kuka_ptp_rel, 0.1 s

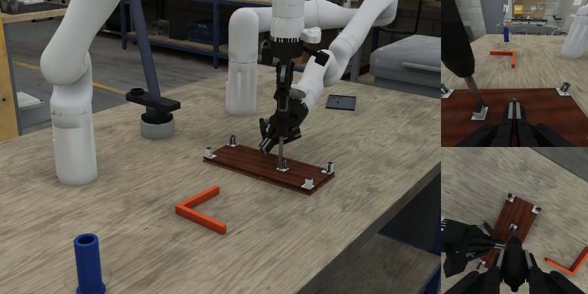R joints 35 31 -9 87 5 63 -18, 432 -4 198, 1 1 -100, 46 -89 0, 28. L joints -35 82 -59 129 20 -5 81, 369 28 55, 0 -88 -47, -100 -1 2, 2. Camera 1074 -1027 571, -58 72 -38, 77 63 1

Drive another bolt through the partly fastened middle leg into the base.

R: GRIP(0.0)
L: PTP_REL {A1 0.41, A2 0.45, A3 0.29, A4 -0.29, A5 0.27, A6 -0.34, A7 0.18}
L: GRIP(0.0)
